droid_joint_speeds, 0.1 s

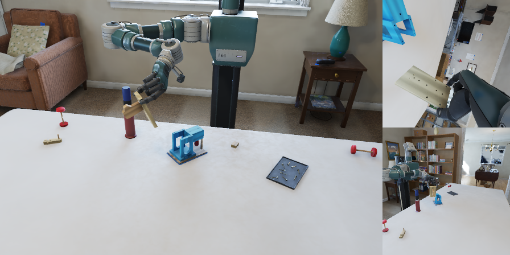R joints 89 65 -91 129 21 -79 14, 561 -262 232, 51 -71 -47, 81 58 0, 36, tips 13 11 124, 14 79 125, 6 45 63, -10 43 56, -22 42 51. Torso joints 607. Base. Camera 1439 38 662, -85 -12 -51, -15 99 1

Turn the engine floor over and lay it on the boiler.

[0.17, -0.09, 0.34, -0.35, 1.43, 0.38, -0.16, 0.78, 0.000, 0.000, 0.000, 0.000, 0.000, 0.000, 0.000, 0.000, 0.000, 0.000, 0.000, 0.000, 0.000, 0.000, 0.000, -0.023, 0.000, 0.000, 0.00]
